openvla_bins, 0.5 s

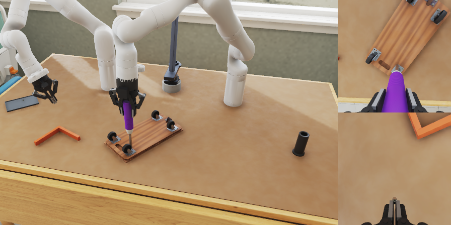R -540 -65 1454, 31 76 58, -77 56 -32, 2. L -153 -9 1162, -6 83 56, 98 17 -15, 35. Camera 868, 0 -82 -57

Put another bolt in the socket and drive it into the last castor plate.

210 145 97 108 101 66 0 128 129 129 128 128 128 76
